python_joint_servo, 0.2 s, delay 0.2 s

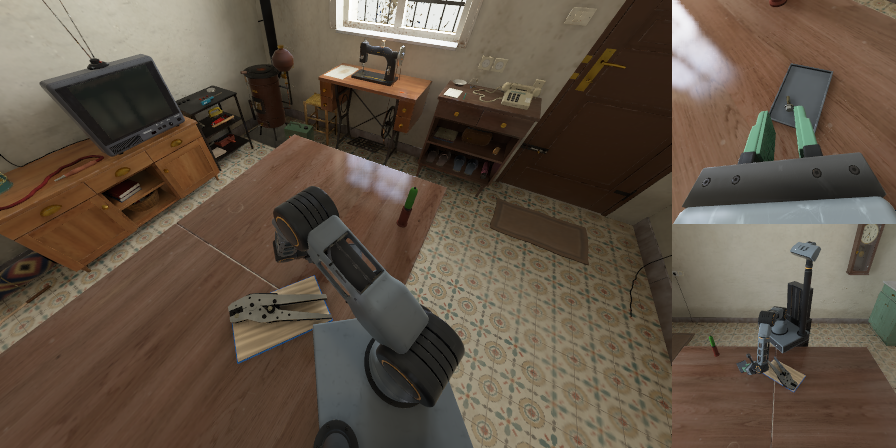R joints -37 60 98 -62 66 -24, 477 120 53, 29 -80 -52, -94 -35 1, 27. Torso joints 518. Base. Camera 15 157 779, 61 -8 -78, -13 -99 0
arm.servo_j([-0.640, 1.046, 1.704, -1.077, 1.160, -0.412])
arm.gripper.move(0.027)
torso.move(0.518)
base.move(0.000, 0.000, 0.000)

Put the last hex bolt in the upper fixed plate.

arm.servo_j([-0.583, 1.050, 1.731, -1.131, 1.131, -0.389])
arm.gripper.move(0.021)
